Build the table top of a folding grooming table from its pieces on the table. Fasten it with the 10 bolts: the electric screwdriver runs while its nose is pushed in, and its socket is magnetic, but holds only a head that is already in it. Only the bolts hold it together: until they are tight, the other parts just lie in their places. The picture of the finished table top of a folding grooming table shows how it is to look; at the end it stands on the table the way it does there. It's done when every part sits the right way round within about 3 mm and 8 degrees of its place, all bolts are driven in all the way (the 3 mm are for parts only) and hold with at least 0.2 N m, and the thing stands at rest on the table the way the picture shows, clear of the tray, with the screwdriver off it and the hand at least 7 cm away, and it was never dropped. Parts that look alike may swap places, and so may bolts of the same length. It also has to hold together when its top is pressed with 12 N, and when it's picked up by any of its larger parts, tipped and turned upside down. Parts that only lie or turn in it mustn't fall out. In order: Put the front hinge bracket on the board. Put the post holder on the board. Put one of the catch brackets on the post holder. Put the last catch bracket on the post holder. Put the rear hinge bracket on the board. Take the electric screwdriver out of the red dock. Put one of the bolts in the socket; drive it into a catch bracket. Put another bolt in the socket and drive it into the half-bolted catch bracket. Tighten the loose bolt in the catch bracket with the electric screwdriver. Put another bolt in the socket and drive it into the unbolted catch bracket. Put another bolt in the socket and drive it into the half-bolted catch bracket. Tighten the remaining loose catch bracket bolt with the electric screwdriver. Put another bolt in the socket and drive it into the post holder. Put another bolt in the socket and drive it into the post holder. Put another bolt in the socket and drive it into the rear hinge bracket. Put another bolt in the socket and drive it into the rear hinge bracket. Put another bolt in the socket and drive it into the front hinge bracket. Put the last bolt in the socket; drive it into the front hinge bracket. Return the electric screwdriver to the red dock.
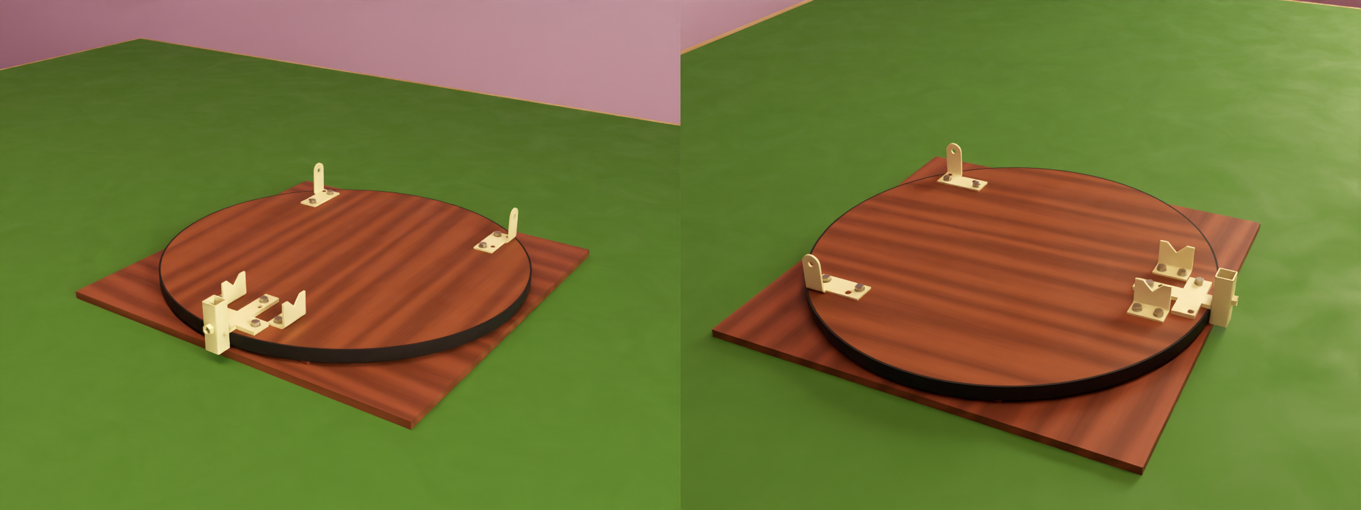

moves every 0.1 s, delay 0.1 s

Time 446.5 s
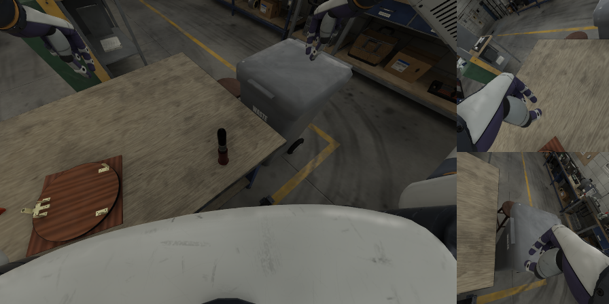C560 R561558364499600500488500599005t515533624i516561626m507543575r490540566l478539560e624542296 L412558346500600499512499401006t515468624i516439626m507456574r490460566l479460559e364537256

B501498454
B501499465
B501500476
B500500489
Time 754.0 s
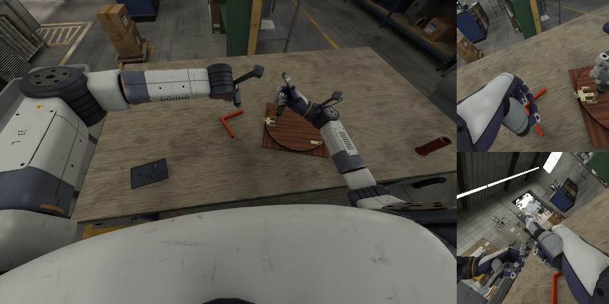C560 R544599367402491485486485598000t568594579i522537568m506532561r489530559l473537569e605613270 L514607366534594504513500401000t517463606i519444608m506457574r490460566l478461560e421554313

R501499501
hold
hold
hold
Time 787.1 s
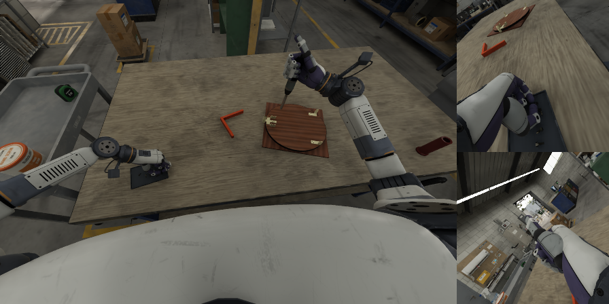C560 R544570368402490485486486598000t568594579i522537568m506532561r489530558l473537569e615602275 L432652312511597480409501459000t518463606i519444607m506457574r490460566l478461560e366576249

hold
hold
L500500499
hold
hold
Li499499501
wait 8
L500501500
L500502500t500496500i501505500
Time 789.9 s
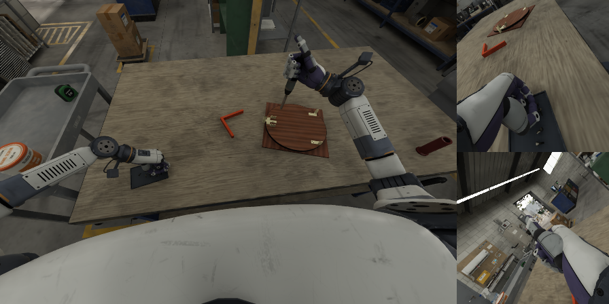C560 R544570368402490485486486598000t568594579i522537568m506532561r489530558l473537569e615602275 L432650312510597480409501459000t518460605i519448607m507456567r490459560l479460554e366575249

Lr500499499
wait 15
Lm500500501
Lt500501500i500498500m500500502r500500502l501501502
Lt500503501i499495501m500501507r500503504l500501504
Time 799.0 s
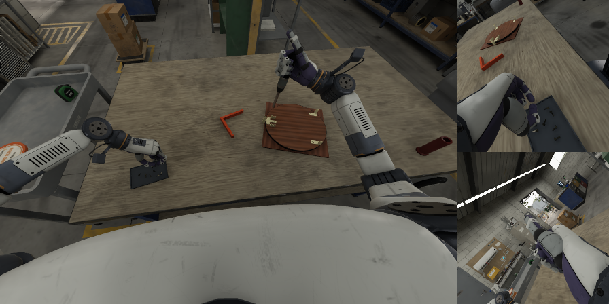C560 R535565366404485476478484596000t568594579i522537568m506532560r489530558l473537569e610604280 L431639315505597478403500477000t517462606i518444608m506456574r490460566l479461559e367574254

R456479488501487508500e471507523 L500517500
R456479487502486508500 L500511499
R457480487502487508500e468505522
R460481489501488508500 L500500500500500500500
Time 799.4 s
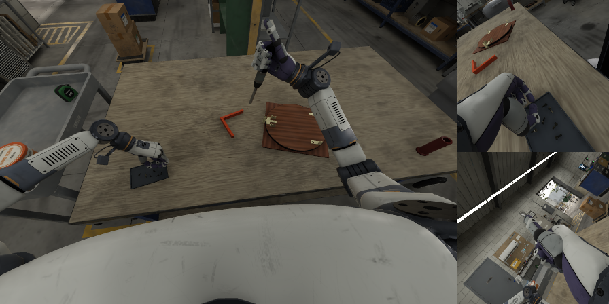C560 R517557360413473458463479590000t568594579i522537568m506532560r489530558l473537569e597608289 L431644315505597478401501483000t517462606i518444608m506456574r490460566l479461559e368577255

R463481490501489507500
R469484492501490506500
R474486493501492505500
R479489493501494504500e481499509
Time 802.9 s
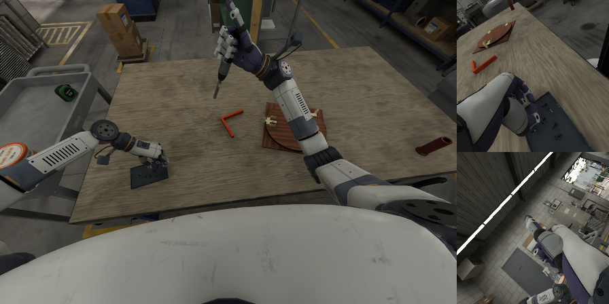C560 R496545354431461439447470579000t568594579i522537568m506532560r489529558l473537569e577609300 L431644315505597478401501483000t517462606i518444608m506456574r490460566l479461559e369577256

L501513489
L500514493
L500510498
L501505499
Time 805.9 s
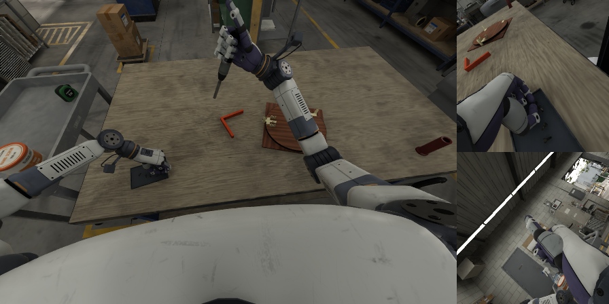C560 R496545354431462439447469579000t568594579i522537568m506532560r489529558l473537569e577609300 L432652312506597478401502483000t517462606i519444607m506456574r490460566l479461559e369580254

hold
L500500500
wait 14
L500501500i500499501
Lt500495500i500505500
hold
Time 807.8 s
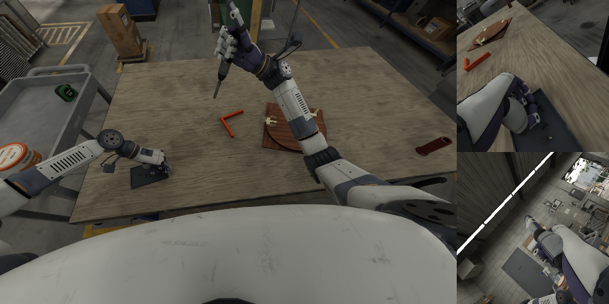C560 R496545354431462439447469579000t568594579i522537568m506532560r489529558l473537569e577609300 L432652312505597478401502483000t517462606i519444608m506456574r490460566l479461559e369580254

Li501505500
Lt501499498i501502498r500500499
Lt501497497i501504497m500500497r500500497l500500497
L499499499
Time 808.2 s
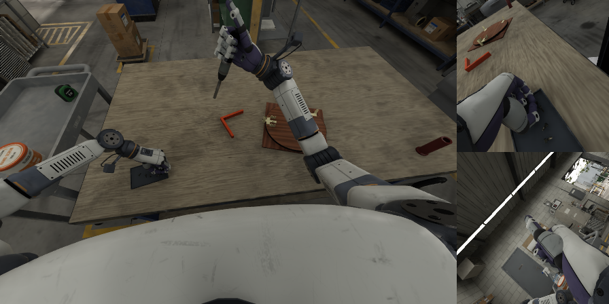C560 R496545354431462439447469579000t568594579i522537568m506532560r489529558l473537569e577609300 L432652312505597478401502483000t517460607i519446608m506456574r490460566l479461559e369580254

L500495499m500500497r500500497
L500491499t501496498m500500497r500500497l501499498
L500491499m500500497l501499498
Lm500500497r499500497l500499498
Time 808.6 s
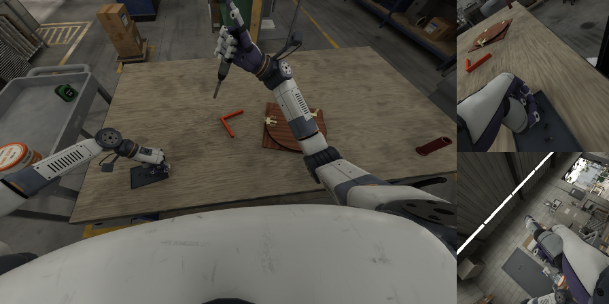C560 R496545354431462439447469579000t568594579i522537568m506532560r489529558l473537569e577609300 L432650312505597478401502483000t517460606i519446608m506456570r491460562l479461556e369579254

Lm500500497r499499498l500499498
hold
Lr500499499
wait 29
L500497500
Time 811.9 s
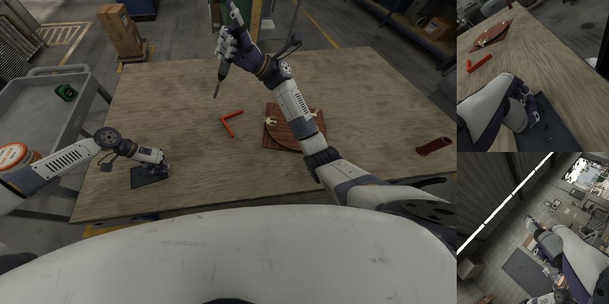C560 R496545354431462439447469579000t568594579i522537568m506532560r489529558l473537569e577609300 L432649311505597478401501483000t517460606i519446608m506456566r490459559l479459553e368578253

L499486500
L500474501
L504463505497497498500
L510461511493494496500
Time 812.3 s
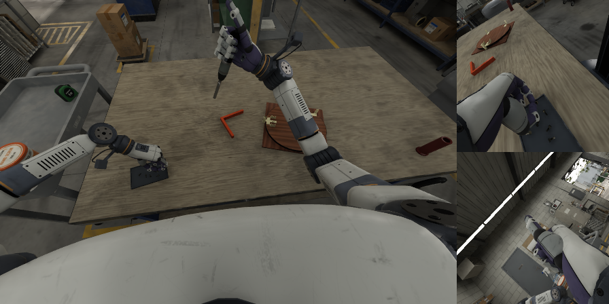C560 R496545354431462439447469579000t568594579i522537568m506532560r489529558l473537569e577609300 L432642312505597478401502483000t517460606i519446608m506456566r490459559l479459553e367576253

L519471522486489491500
L527483531481484487500
R500500501 L531491535478480485500
L532493535477480485500e520517530
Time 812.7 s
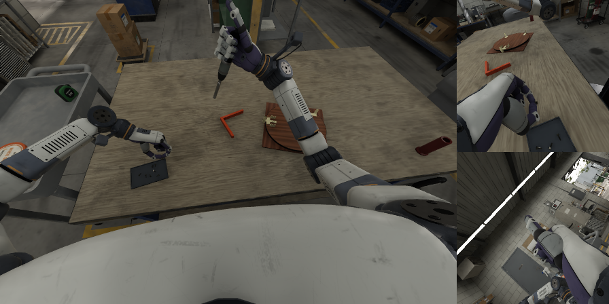C560 R496545354431462439447469579000t568594579i522537568m506532560r489529558l473537569e577609300 L441631321524589460407509465000t517460606i519446608m506456566r490459559l479459553e370578260

L531495534478480486500
L531496534478480486500
L532498534478480485500
L533498533478480485500
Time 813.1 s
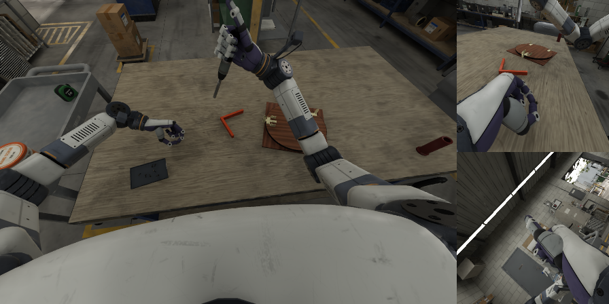C560 R496545354431462439447469579000t568594579i522537568m506532560r489529558l473537569e577609300 L454627333549569447421511440000t517460606i519446608m506456566r490459559l479459553e379585271

L532497532478480485500
L530496531478480486500
L528496529479481487500e518512508
L526495527481482488500
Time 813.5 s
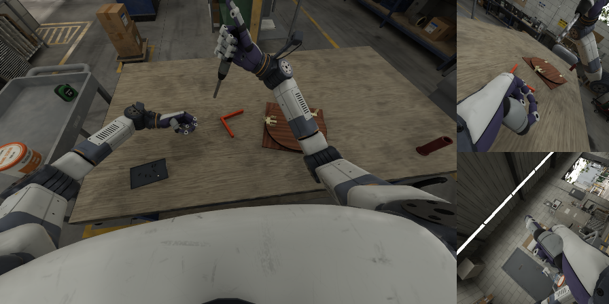C560 R496545354431462439447469579000t568594579i522537568m506532560r489529558l473537569e577609300 L469625348578534448445500417000t517460606i519446608m506456566r490459559l479459553e389593277

L524496523484485489500e516515502
L520497517487487491500
L516498514489489493500
L513498511492492495500
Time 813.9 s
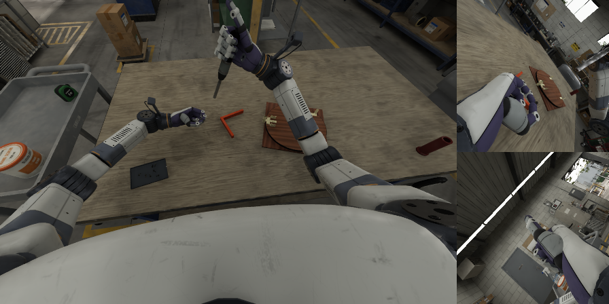C560 R496545354431462439447469579000t568594579i522537568m506532560r489529558l473537569e577609300 L479622357591511460462486409000t517460606i519446608m506456566r490459559l479459553e396598279

L507498506496496497500
L503499502
Li500503499
hold
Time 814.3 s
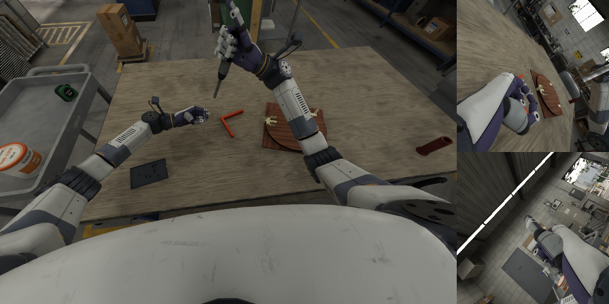C560 R496545354431462439447469579000t568594579i522537568m506532560r489529558l473537569e577609300 L482622360593506465466483408000t517460606i519446608m506456566r490459559l479459553e398600279

hold
hold
Li501504498
hold
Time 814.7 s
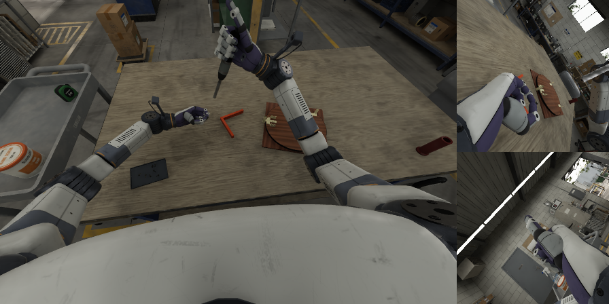C560 R496545354431462439447469579000t568594579i522537568m506532560r489529558l473537569e577609300 L482622360593506465466483408000t518460606i519446609m506456566r490459559l479459553e398600279

hold
hold
hold
hold
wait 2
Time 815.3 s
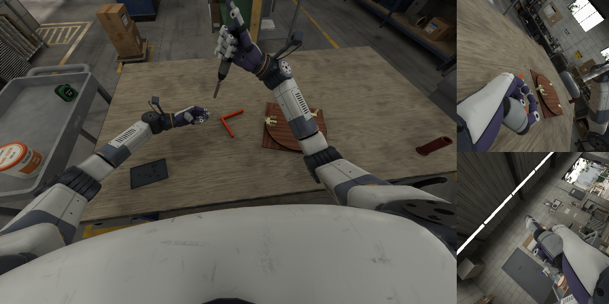C560 R496545354431462439447469579000t568594579i522537568m506532560r489529558l473537569e577609300 L482622360593506465466483408000t518460606i519447609m506456566r490459559l479459553e398600279

hold
hold
hold
hold
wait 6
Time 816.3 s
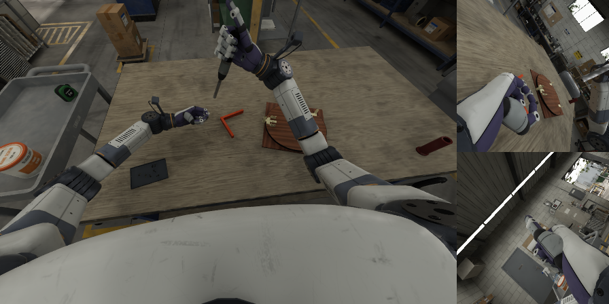C560 R496545354431462439447469579000t568594579i522537568m506532560r489529558l473537569e577609300 L482622360593506465466483408000t518460606i519447608m506456566r490459559l479459553e398600279

hold
hold
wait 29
Lt500497499
hold
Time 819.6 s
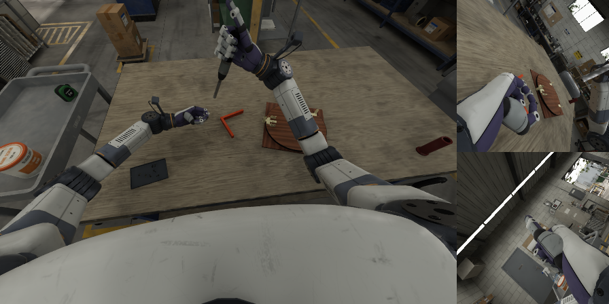C560 R496545354431462439447469579000t568594579i522537568m506532560r489529558l473537569e577609300 L482622360593506465466483408000t518460606i519447608m506456566r490459559l479459553e398600279

hold
Li500504497
Lt501496498
hold
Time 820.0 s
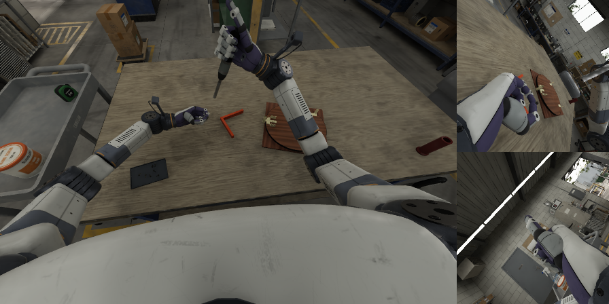C560 R496545354431462439447469579000t568594579i522537568m506532560r489529558l473537569e577609300 L482622360593506465466483408000t517460607i519447608m506456566r490459559l479459553e398600279

Li501503498
Lt500497498
hold
hold
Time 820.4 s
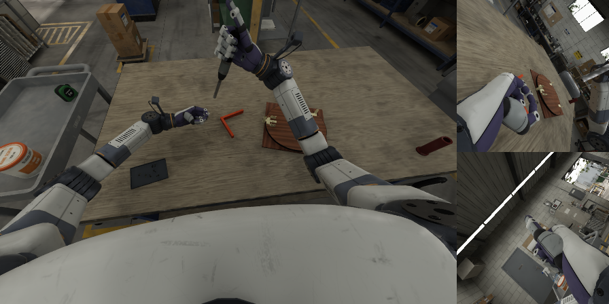C560 R496545354431462439447469579000t568594579i522537568m506532560r489529558l473537569e577609300 L482622360593506465466483408000t518459607i519447608m506456566r490459559l479459553e398600279

hold
hold
hold
hold
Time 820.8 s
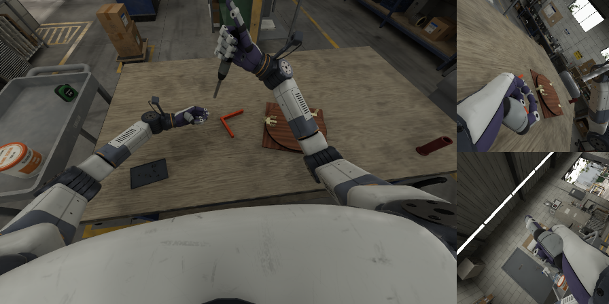C560 R496545354431462439447469579000t568594579i522537568m506532560r489529558l473537569e577609300 L482622360593506465466483408000t518459606i520447607m506456566r490459559l479459553e398600279

hold
hold
Li500502499
hold
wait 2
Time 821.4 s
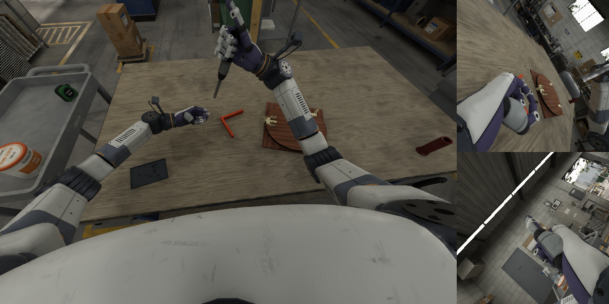C560 R496545354431462439447469579000t568594579i522537568m506532560r489529558l473537569e577609300 L482622360593506465466483408000t517459606i519447607m506456566r490459559l479459553e398600279

hold
hold
R499500499 Lt500496498
R497508498501498500500 L500500500499502503500
R493519496502495500500 L499499501498506508500
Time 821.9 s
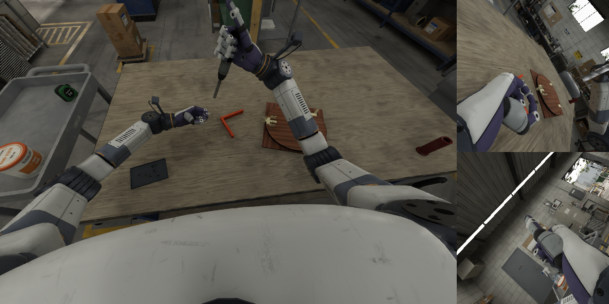C560 R496546354431462439447469579000t568594579i522537568m506532560r489529558l473537569e577609300 L482622360593506464466483408000t517459606i519447607m506456566r490459559l479459553e398600279

R490528496503493500500 L498499502498507511500
R489531496503492501500 L498499502498507511500
R490530496503492501500 L499499500499506509500
R492526495503493501500 L500499499499506508500
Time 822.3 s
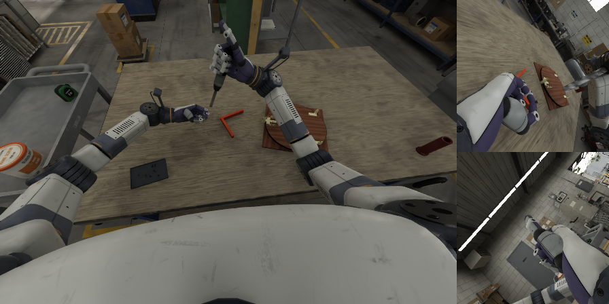C560 R492555352437463432441467573000t568594579i522537568m506532560r489529558l473537569e572612299 L481622360589516457461476411000t517459607i519447607m506456566r490459559l479459553e397594284

R494520496503495500500 Lt501496498
R495515497502496500500
R497509498 L500500500
hold
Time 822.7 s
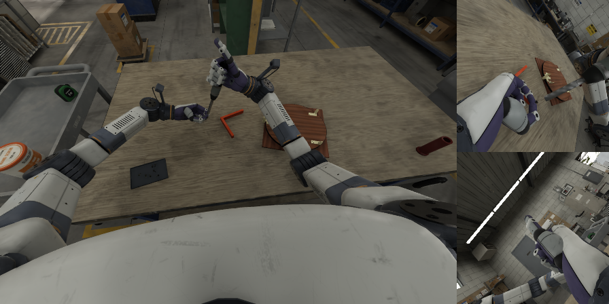C560 R490565350443464426435464567000t568594579i522537568m506532560r489529558l473537569e567613298 L481622359585522452458472414000t518459607i519447608m506456566r490459559l479459553e397591287

hold
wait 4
R500499500501499500500
Lt500496497
R499499499501500500500 Li500502500
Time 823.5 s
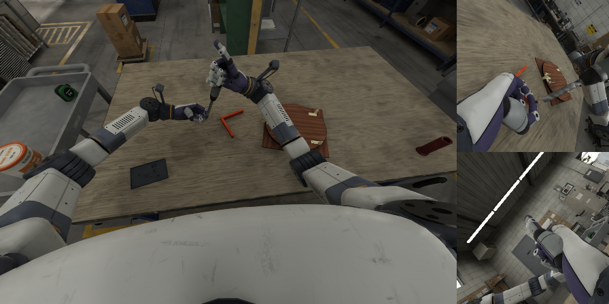C560 R490566350443465425435464567000t568594579i522537568m506532560r489529558l473537569e567613299 L481622360585522452458472413000t518459607i519447608m506456566r490459559l479459553e397591287

hold
hold
hold
Li501503498
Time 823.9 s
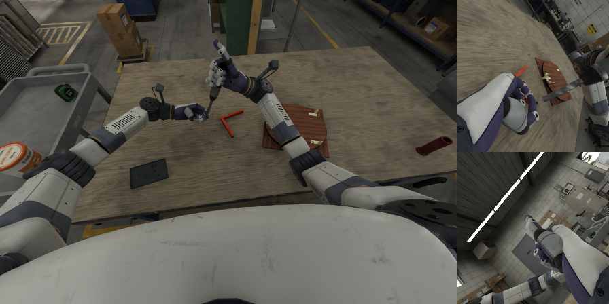C560 R489566350443465425435464566000t568594579i522537568m506532560r489529558l473537569e567613299 L481622360585522452458472413000t517459606i519447609m506456566r490459559l479459553e397591287

R500500500 Lt501497498
hold
Lt501498499
Li500503498
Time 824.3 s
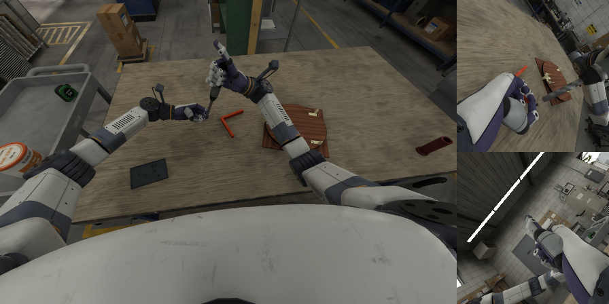C560 R489566350443465425435464566000t568594579i522537568m506532560r489529558l473537569e567613299 L481622359585522452458472413000t517457605i519447608m506456566r490459559l479459553e397591287

Li500503498
hold
hold
hold
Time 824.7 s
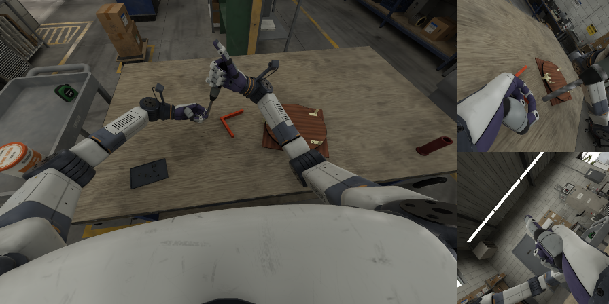C560 R489566350443465425435464566000t568594579i522537568m506532560r489529558l473537569e567613299 L481622360585522452458472413000t517458605i519448608m506456566r490459559l479459553e397591287

hold
Lt500498500
hold
hold
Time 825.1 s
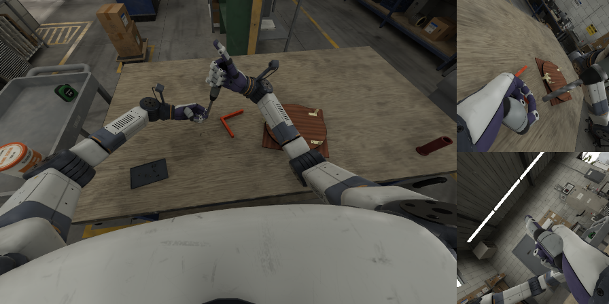C560 R489566350443465425435464566000t568594579i522537568m506532560r489529558l473537569e567613299 L481622360585522452458472413000t517458605i519448608m506456566r490459559l479459553e397591287

hold
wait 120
Lt501500500i500501499m500500502r500500501l501501501
Lt500503501i500498500r500501504l500500502
Lt500505501i499497500m500500507l501502504
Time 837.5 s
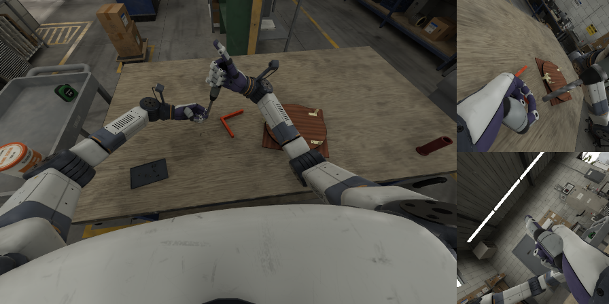C560 R489566350443465425435464566000t568594579i522537568m506532560r489529558l473537569e567613299 L481622360585522452458472413000t517457605i519447608m506456566r490459559l479459554e397591287

Li500497500
Lm500500505r500500502l500502503
Lr500500502l500500502
Lr500500502
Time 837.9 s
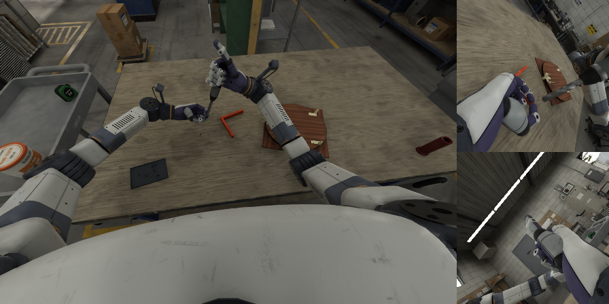C560 R489566350443465425435464566000t568594579i522537568m506532560r489529558l473537569e567613299 L481622360585522452458472413000t517462606i519444608m506457573r490460564l479462558e397591287

Lr500500502
Ll500500501
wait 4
R502495500
R505485501e508494504
R508475502500503500500
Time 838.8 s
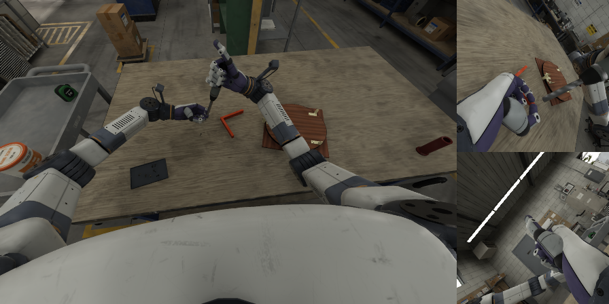C560 R490565350444465425435464566000t568594579i522537568m506532560r489529558l473537569e567613299 L481622359585522452458472413000t517462606i519444608m506457574r490460566l479461560e397591287

R510470503499507499500
R511470503498509499500
R509472503498509500500
R507476503498508500500
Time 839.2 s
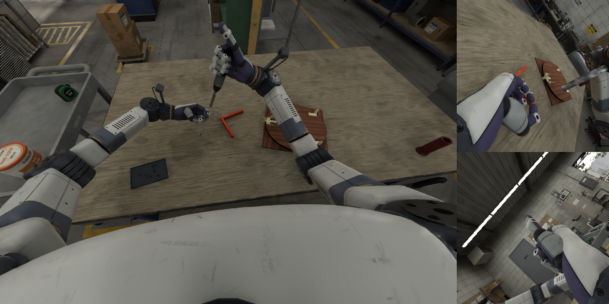C560 R493555352438464430440465572000t568594579i522537568m506532560r489529558l473537569e572611300 L481622360585522452458472413000t517462606i519444608m506457574r490460566l479461560e397591287

R506480503498507500500
R505485502498505500500
R502492501499503500500
hold
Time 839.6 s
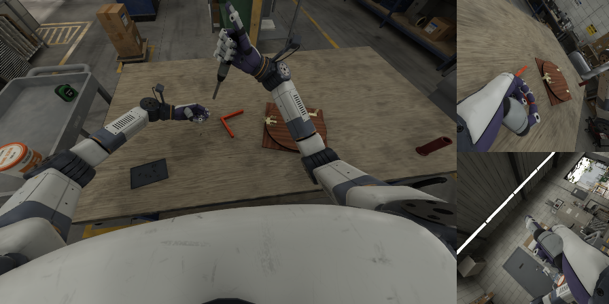C560 R496546353431462438447467578000t568594579i522537568m506532560r489529558l473537569e576610299 L481622360585522452458472413000t517462606i519444608m506457574r490460566l479461560e397591287

hold
hold
R500499499
hold
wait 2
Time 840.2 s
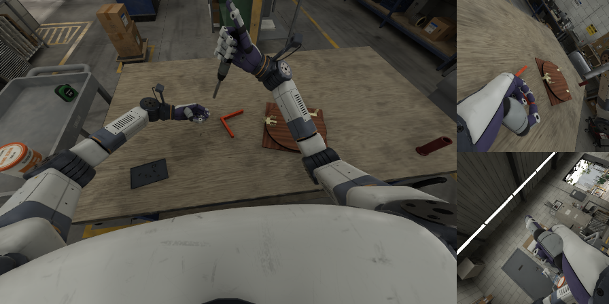C560 R496546353431462439448468579000t568594579i522537568m506532560r489529558l473537569e576610299 L481622360585522452458472413000t517462606i519444608m506457574r490460566l479461560e397591287

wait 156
B500495503
B500486510
B500474518
B500462525
B499452531
